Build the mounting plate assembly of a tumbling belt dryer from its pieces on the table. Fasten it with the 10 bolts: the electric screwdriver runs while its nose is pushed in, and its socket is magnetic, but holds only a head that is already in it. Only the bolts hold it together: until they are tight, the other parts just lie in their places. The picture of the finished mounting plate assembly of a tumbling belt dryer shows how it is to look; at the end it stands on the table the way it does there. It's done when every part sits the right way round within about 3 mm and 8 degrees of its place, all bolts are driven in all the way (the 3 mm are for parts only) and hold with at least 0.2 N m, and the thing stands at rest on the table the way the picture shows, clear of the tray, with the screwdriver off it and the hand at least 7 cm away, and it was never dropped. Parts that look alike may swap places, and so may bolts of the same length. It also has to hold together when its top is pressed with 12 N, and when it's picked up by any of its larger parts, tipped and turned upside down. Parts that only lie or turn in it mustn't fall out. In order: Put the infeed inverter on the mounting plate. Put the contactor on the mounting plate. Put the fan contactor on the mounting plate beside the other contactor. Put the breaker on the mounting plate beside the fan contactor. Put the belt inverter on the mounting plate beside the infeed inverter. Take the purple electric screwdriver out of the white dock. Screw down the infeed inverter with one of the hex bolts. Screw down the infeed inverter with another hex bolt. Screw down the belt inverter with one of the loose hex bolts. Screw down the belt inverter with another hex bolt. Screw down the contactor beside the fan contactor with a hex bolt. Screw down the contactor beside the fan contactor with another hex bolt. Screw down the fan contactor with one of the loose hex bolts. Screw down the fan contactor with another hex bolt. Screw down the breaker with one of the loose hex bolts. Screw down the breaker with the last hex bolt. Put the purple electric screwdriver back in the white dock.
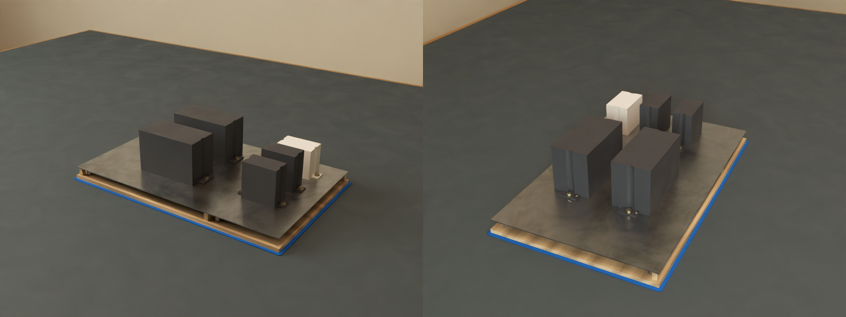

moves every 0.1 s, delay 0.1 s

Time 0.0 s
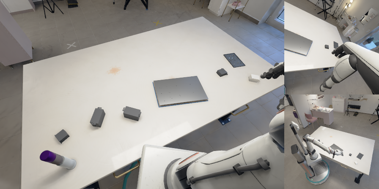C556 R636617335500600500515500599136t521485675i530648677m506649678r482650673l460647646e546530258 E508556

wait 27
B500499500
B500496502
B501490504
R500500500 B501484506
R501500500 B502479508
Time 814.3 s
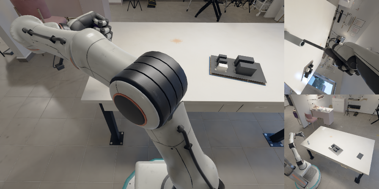C551 R476577387595531507491505599000t592636613i531546596m508545581r484545570l459560563e500543287 E500550

R532498516500496503500
R521503510501497502500
R510509505
R502510500
R501506499
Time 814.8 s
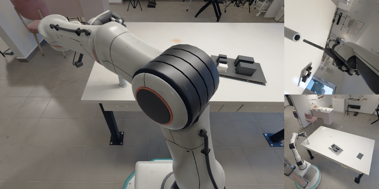C551 R488580394594532511487505599000t592636613i531546596m508545581r484545570l459560563e509539285 E500550

R501502499
R501499499
hold
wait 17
R501499499
R501501499
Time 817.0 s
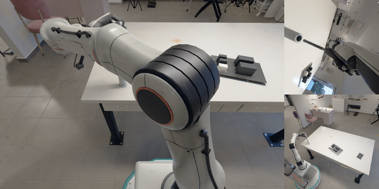C551 R488582394594532511486505599000t592636613i531546596m508545581r484545570l459560563e509539285 E500550

R501504499
R501507499
R502511498
R502516498500500502500
R501521499
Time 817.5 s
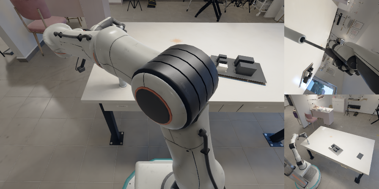C551 R488586394594532511486505599000t592636613i531546596m508545581r484545570l459560563e509539285 E500550

R501524500
R501525500
R501524499
R500521499
R500521499
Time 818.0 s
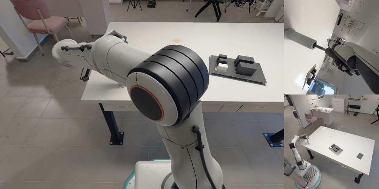C551 R488600394594533511487505599000t592636613i531546596m508545581r484545570l459560563e507540287 E500550

R500519499
R501517499
R501513499
R501509500
R501505499
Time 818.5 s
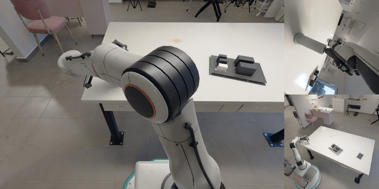C551 R488610394594533511486505599000t592636613i531546596m508545581r484545570l459560563e504542289 E500550

R501501499
hold
hold
hold
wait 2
R501500499
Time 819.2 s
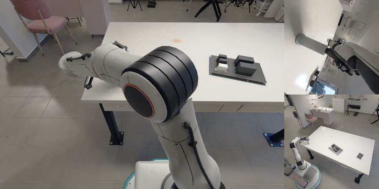C551 R488611394594533511486505599000t592636613i531546596m508545581r484545570l459560563e504542290 E500550

R500502499
R500503499
R501503499
R501498499
hold
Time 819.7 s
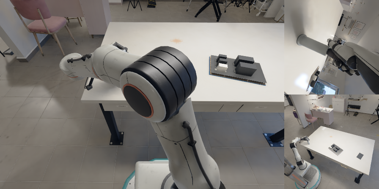C551 R488612394594533511486505599000t592636613i531546596m508545581r484545570l459560563e504542290 E500550

hold
hold
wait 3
R501499499500500500500i500500498m500502499r500502500l500500501
Ri500511519m500507527r500503527l501496518
Ri501540545m499532560r500523559l501506545
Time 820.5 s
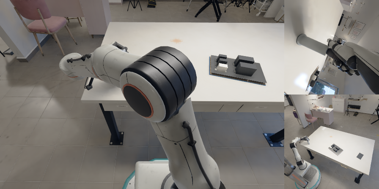C551 R488612394594532511486505599000t592636613i530547601m508545586r484544576l459558567e504543290 E500550

Ri502560544m499569571r498562573l497533558
R501499500i503558528m499569548r497563551l495537545
Ri501531511m500539517r498542521
Ri501513504m500515503r499515504l499511506
Ri500503502m500504501r500505501l499507502
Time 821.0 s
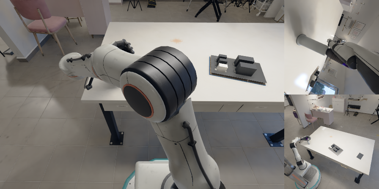C551 R488612394594533511486505599000t592636613i533613649m507616657r482608650l456592628e504542290 E500550

hold
Rr500501500
hold
Rt499501500
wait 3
R500499499
R497500499501500500500
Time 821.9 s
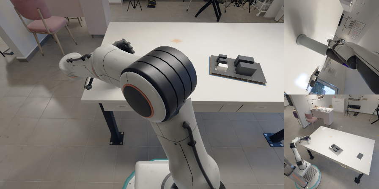C551 R488612394594533511486505599000t591636613i533614649m507619658r481611650l455597629e504542290 E500550

R494501498502500499500
R492502498503500499500t501499500
R490503498503500499500
R488502499502501499500
R484501499
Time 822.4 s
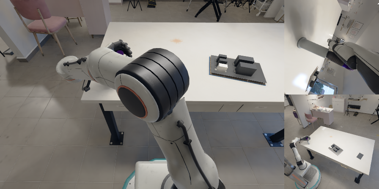C551 R484613393594531513486501599000t591636613i533614649m507619658r481611650l455597629e501544291 E500550

R480500499501500500500
R477499499
R476499500
R474500503
R470499504
